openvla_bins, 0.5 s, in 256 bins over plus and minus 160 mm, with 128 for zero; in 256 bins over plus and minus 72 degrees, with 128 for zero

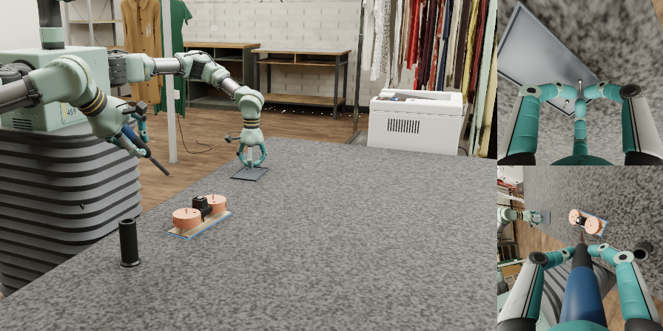R -250 -47 1120, 41 50 76, -55 80 -23, 22, tips 0 -17 146, 19 11 147, -16 10 146. L 10 5 1817, 0 96 29, -80 -17 57, 13, tips 0 15 133, 12 -7 132, -13 -7 132. Base. Camera 555, 0 -96 -30

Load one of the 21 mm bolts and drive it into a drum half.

128 128 128 128 128 128 13 128 128 128 128 128 128 128 128 128 128 133 129 128 128 128 23 128 128 128 128 128 128 128 128 128 128 128 128
